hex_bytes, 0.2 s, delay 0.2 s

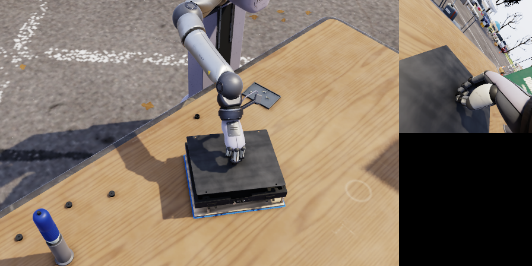R 109 912 682, -2 100 -4, 15 -4 -99, 3, tips 13 32 104, 19 47 105, 5 48 105, -8 36 47. Base. Camera 1788, 1 77 64, 100 -1 0

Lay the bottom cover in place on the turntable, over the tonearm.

8077FC84B7DD80D80BFFF800800800800800800800800800800800800800800800
